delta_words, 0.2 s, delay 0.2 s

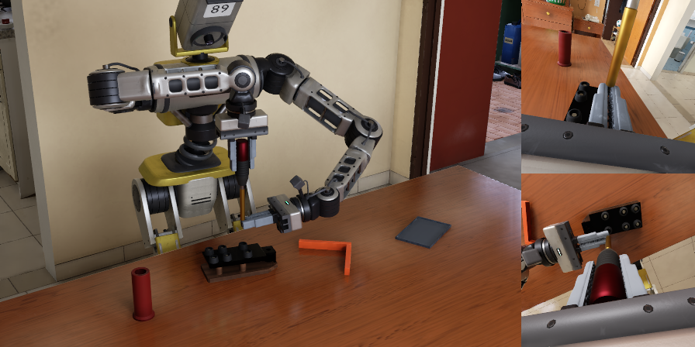R -45 650 1611, 0 100 0, -95 0 -32, 32. L -37 804 1617, -94 12 -31, -31 0 95, 4. Base. Camera 916, 0 39 92, 100 0 0

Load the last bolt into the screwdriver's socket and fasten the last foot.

R left 1 up 3 tipaway 0 close 10 L left 1 up 2 tipaway 0 open 2 B500500500
